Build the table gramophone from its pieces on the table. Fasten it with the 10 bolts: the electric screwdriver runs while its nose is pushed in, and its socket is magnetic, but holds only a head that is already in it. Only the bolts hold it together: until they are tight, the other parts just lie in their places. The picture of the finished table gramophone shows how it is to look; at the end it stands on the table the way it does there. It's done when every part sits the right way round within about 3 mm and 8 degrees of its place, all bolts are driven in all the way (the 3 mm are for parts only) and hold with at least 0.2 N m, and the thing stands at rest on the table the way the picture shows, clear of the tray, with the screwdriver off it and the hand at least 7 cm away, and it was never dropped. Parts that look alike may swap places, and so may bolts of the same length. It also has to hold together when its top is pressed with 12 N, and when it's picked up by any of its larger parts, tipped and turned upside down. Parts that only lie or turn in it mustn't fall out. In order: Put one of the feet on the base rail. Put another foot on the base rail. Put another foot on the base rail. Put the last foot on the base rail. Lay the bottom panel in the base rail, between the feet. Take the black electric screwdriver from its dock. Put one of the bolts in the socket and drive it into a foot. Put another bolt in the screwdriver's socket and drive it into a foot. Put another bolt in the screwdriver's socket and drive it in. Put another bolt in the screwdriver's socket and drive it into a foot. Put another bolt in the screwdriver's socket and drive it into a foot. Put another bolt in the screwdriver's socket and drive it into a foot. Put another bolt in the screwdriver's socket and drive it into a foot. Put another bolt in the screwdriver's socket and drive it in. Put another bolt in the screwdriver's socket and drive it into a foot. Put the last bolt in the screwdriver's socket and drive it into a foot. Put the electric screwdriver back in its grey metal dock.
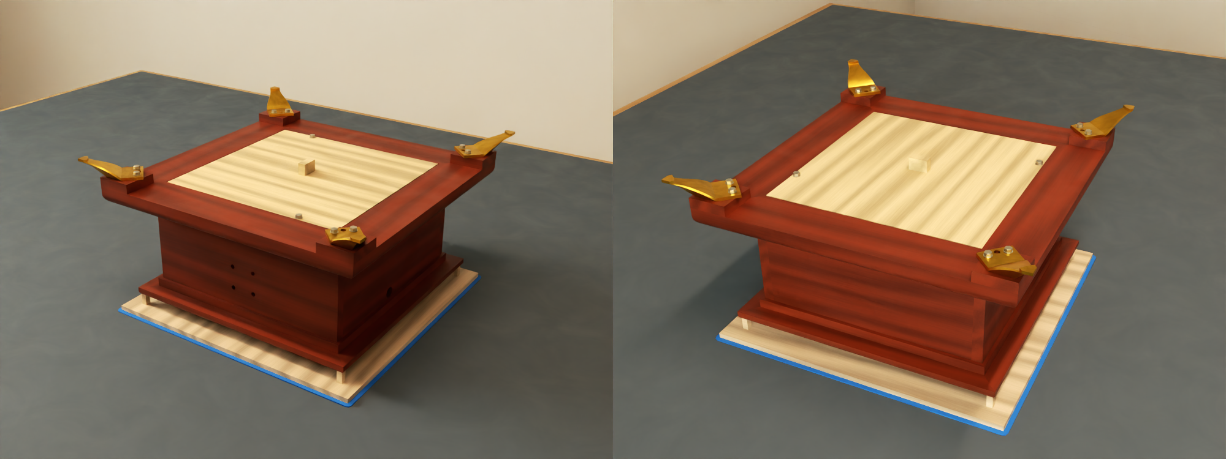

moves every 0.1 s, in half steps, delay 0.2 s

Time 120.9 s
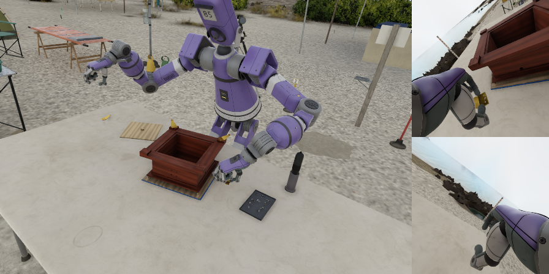C530 R383613552477594475436466431024t517520606i517574607m506543574r490540566e433630625 L535664456496600499599504510014t517473607i518434608m506455563r490457556e617608504

L438428511502476501500
L418456518500476500500
L417490520500478500500
L433520517499482502500e456522484
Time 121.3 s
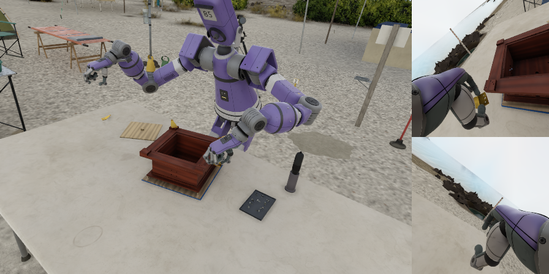C530 R384613552477594475436466431024t517520606i517574607m506543574r490540566e433630625 L524647459496600499596504528014t517473607i518434608m506455563r490457556e615605502

L460534509499488502500
L486532504t499495497
L499522502
hold
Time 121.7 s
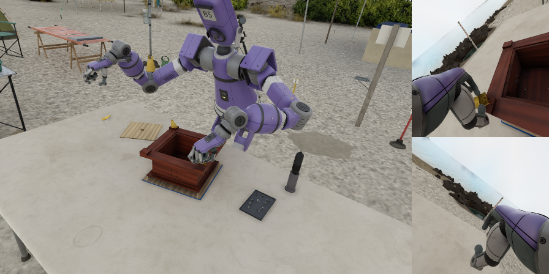C530 R383613551477594475436466431024t517520606i517574607m506543574r490540566e433630625 L512650462496600498592504538014t517473607i518434608m506455563r490457556e605609498

hold
L500502500
hold
hold
hold
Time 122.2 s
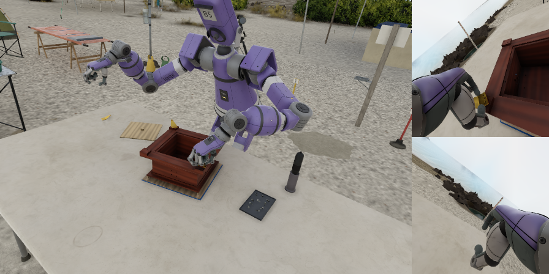C530 R383613552477594475436466431024t517520606i517574607m506543574r490540566e433630625 L512653462496600498592504538014t517473607i518434608m506455563r490457556e605610499

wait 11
L502504501500498500500
L502508501500496500500
L502508501500496500500
L503508499
hold
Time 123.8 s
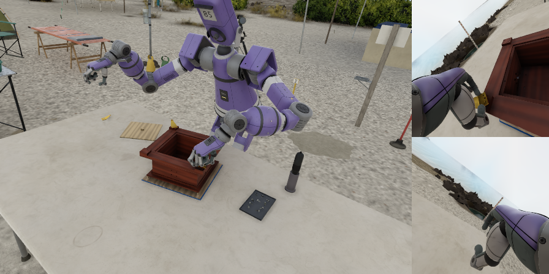C530 R383613551477594475436466431024t517520606i517574607m506543574r490540566e433630625 L512654462496600498592504539014t517473607i518434608m506455563r490457556e606611499

hold
hold
Lt500495497
hold
hold
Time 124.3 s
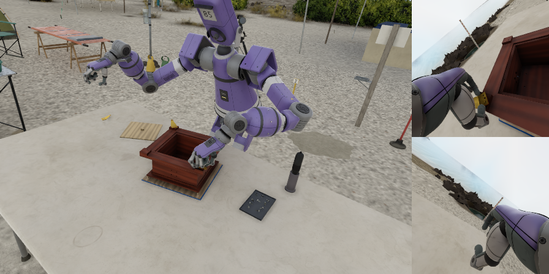C530 R383613552477594475436466431024t517520606i517574607m506543574r490540566e433630625 L512655462496600498591504540014t517473607i518434608m506455563r490457556e606611499

L500502500
L500506500
L500506500
L500506500
